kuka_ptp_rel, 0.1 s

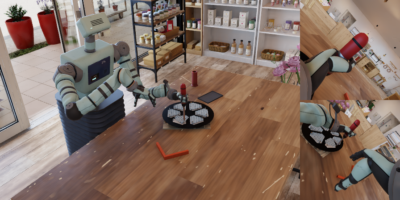R joints 71 49 -36 110 94 -101 60, 542 -100 217, 1 0 -100, 82 57 1, 81, tips 13 -11 103, 18 87 105, 3 89 105. L joints 41 -1 -2 90 19 -32 96, 686 48 201, 56 -82 6, -83 -56 8, 0, tips 29 -53 86, 16 -30 58, 4 -30 57. Torso joints 184. Base. Camera 1442 -1170 1007, -55 68 -48, 80 60 -7

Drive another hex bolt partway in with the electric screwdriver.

L: PTP_REL {A1 0.08, A2 0.10, A3 0.02, A4 0.11, A5 0.09, A6 -0.21, A7 0.13}
